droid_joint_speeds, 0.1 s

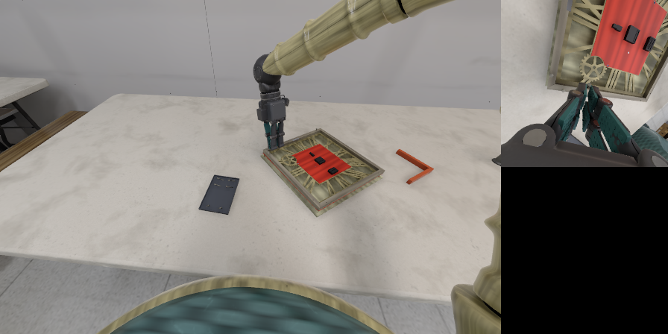R joints 138 9 38 98 -34 -74 -77, 669 -22 862, -25 -19 -95, -78 -54 31, 6. Torso joints 412. Base. Head 6 44. Camera 132 8 1263, 71 8 -70, 11 -99 0

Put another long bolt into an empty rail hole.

[0.03, 0.08, -0.17, -0.06, 0.16, 0.12, 0.36, 1.00, 0.000, 0.000, 0.000, 0.00, 0.00, 0.00]
